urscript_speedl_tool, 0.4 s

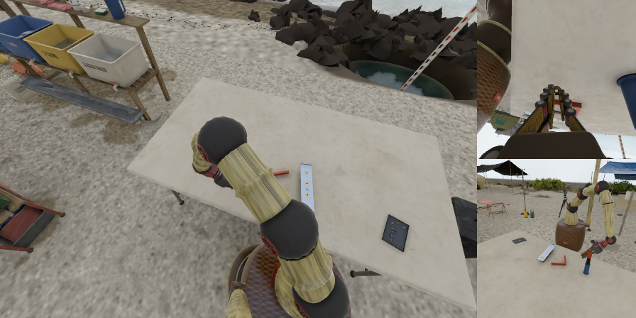R 24 894 377, 66 75 -8, -12 21 97, 9. Base. Camera 955, 0 85 53, 100 0 0

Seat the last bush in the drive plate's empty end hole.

speedl(in_tool([-0.059, -0.046, 0.103, 0.24, -0.61, -0.22]), a=5)
rq_move(239)
set_base([0.000, 0.000, 0.000])
